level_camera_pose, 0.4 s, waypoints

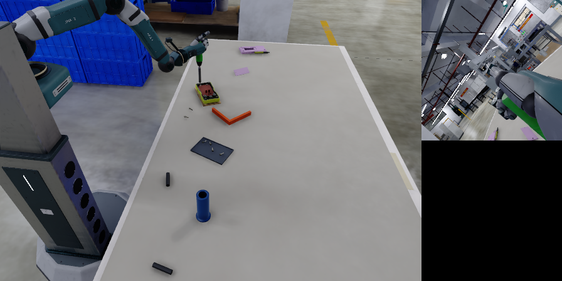R -42 542 1363, 25 -12 96, 96 -8 -26, 0, tips 67 94 79, 22 42 76, 5 41 74. Base. Camera 1551, 0 66 75, 100 0 0
R489636591525488596596492474000t500500500i500500500m500500500 B500500500

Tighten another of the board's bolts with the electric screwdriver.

R489638591525487596596491474000t497501500i500500494m500501493
